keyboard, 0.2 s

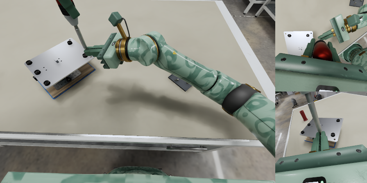R -160 299 332, -92 28 27, 28 0 96, 3. L -166 166 337, 23 96 15, 56 0 -83, 36. Base. Camera 454, 0 86 51, 100 0 0

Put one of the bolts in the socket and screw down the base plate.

R> x3 L> a1 f1 s1 x36
